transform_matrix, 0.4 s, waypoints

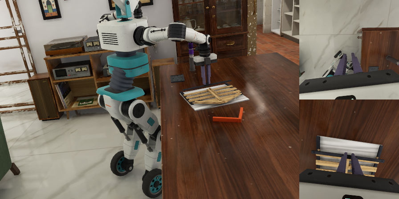R 255 -478 66, 1 1 -100, 86 -51 0, 17. L 377 241 265, 0 0 -100, 81 -58 0, 20. Base. Camera -1053 -1538 663, 58 72 -37, 74 -66 -13
right matrix: 0.507 0.862 0.009 0.255 0.862 -0.507 0.007 -0.478 0.010 0.005 -1.000 0.066; gripper: 0.017
left matrix: 0.581 0.814 -0.001 0.377 0.814 -0.581 0.003 0.241 0.002 -0.002 -1.000 0.265; gripper: 0.020
base: 0.000 0.000 0.000

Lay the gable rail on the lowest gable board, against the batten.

right matrix: 0.501 0.866 0.007 0.256 0.865 -0.501 0.007 -0.476 0.009 0.003 -1.000 0.060; gripper: 0.000
